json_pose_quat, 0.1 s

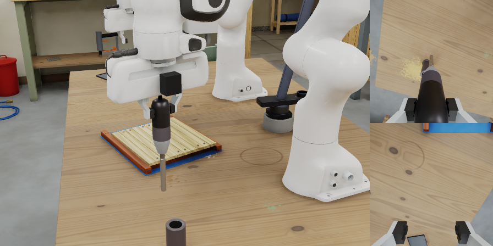R 440 -331 259, -5 14 -99, 93 36 0, 60. L 473 506 308, 0 0 -100, -93 -36 0, 36. Camera 587 1299 625, -18 -90 -40, -98 21 -2
{"right": {"position": [0.440, -0.331, 0.259], "rotation": [0.061, -0.563, -0.823, -0.043], "gripper": 0.060}, "left": {"position": [0.473, 0.506, 0.308], "rotation": [0.001, -0.823, 0.568, -0.002], "gripper": 0.036}}

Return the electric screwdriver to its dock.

{"left": {"position": [0.468, 0.559, 0.309], "rotation": [0.002, -0.824, 0.566, -0.003], "gripper": 0.000}}
